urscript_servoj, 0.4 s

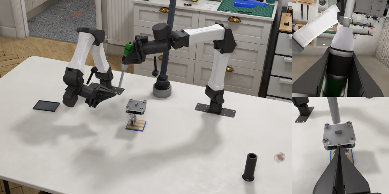R joints -1 19 113 71 18 60, 337 -131 162, -10 95 -29, 98 14 12, 2. L joints 46 -5 95 14 60 -10, 319 -76 334, 24 -95 -21, 97 23 5, 36. Camera 1810 527 1150, -80 -27 -53, -33 94 2
servoj([-0.0180, 0.3277, 1.9660, 1.2308, 0.3139, 1.0476]) # right
rq_move(249) # right
servoj([0.7957, -0.0893, 1.6521, 0.2483, 1.0514, -0.1741]) # left
rq_move(134) # left

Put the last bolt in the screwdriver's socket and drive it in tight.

servoj([0.0038, 0.3493, 1.9761, 1.2432, 0.2550, 1.1163]) # right
rq_move(255) # right
servoj([0.7888, -0.0473, 1.6162, 0.2681, 1.0221, -0.1780]) # left
rq_move(168) # left
